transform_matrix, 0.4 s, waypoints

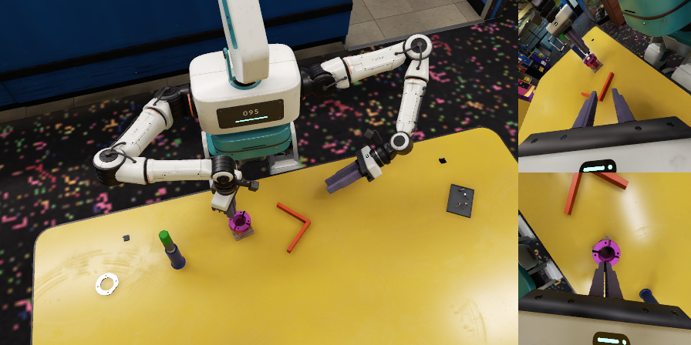R 354 -109 102, 0 -1 -100, 87 -49 0, 4. L 320 223 114, 11 -85 -51, -88 16 -45, 36. Base. Camera 1045 -69 1379, -54 5 -84, 16 99 -5
right matrix: 0.494 0.869 -0.005 0.354 0.869 -0.494 -0.009 -0.109 -0.010 0.000 -1.000 0.102; gripper: 0.004
left matrix: -0.463 -0.879 0.112 0.320 -0.501 0.155 -0.851 0.223 0.731 -0.450 -0.512 0.114; gripper: 0.036
base: 0.000 0.000 0.000

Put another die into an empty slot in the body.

right matrix: 0.496 0.868 -0.003 0.353 0.868 -0.496 -0.008 -0.109 -0.008 0.001 -1.000 0.100; gripper: 0.000
left matrix: -0.694 -0.715 0.084 0.296 -0.583 0.490 -0.649 0.358 0.423 -0.499 -0.757 0.098
